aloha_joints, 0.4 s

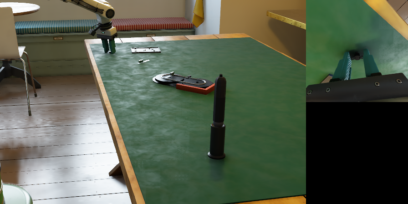R joints -92 76 112 68 103 53 151, 631 593 16, 16 16 -97, -72 70 0, 30. Torso joints 434. Base. Camera 405 -1727 578, 18 92 -34, 98 -19 0
[-1.612, 1.328, 1.960, 1.191, 1.792, 0.919, 2.627, 0.32, 0.434, 0.000, 0.000, 0.000]

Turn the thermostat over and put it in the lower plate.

[-1.620, 1.337, 1.963, 1.213, 1.800, 0.923, 2.612, 0.31, 0.434, 0.000, 0.000, 0.000]
